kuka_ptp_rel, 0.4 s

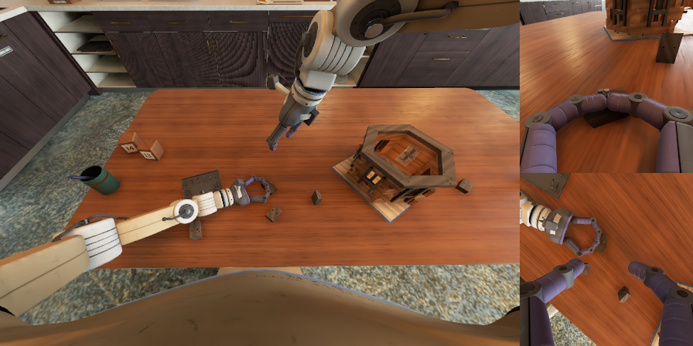R joints 122 10 -107 96 -63 17 -135, 427 -57 261, 19 19 -96, 71 -70 0, 48, tips 0 -32 146, 0 32 146. L joints 32 20 -74 70 -1 19 125, 427 -32 25, 40 -90 -18, -91 -41 0, 0, tips 0 8 130, 0 -7 130. Torso joints 487. Base. Head 0 55. Camera 94 0 585, 57 0 -82, 0 -100 0

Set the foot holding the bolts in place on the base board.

R: GRIP(48.2)
L: PTP_REL {A1 -0.04, A2 0.05, A3 0.01, A4 -0.12, A5 0.01, A6 0.18, A7 -0.03}
L: GRIP(14.3)
L: SET_thumb({thumb_x 0.0, thumb_y 5.5, thumb_z 0.0})
L: SET_index({index_x 0.0, index_y -5.0, index_z -0.1})
